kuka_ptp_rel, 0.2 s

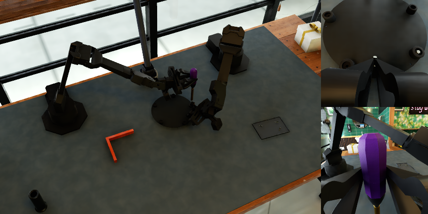R joints 67 22 101 154 29 20, 263 114 200, 19 98 -11, 98 -19 2, 30. L joints 42 40 77 37 78 61, 327 66 21, -53 -32 -79, -52 85 0, 2. Camera 1222 -504 1310, -59 28 -76, 43 90 0

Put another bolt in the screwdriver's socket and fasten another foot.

R: PTP_REL {A1 0.00, A2 -0.05, A3 -0.03, A4 -0.13, A5 -0.18, A6 0.07}
R: GRIP(19.5)
L: GRIP(0.0)
